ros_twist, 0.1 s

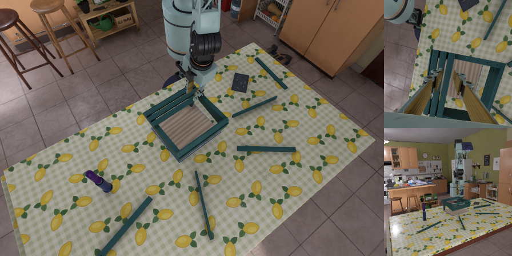R 535 -322 237, -20 -1 -98, 97 12 -20, 38. Base. Camera 1077 -705 1050, -41 28 -87, 57 82 0

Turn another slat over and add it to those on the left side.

twist: {linear: {x: 0.006, y: 0.227, z: -0.004}, angular: {x: 0.28, y: -0.01, z: 0.46}}
gripper: {position: 0.048}
cmd_vel: {linear: {x: 0.000, y: 0.000}, angular: {z: 0.00}}
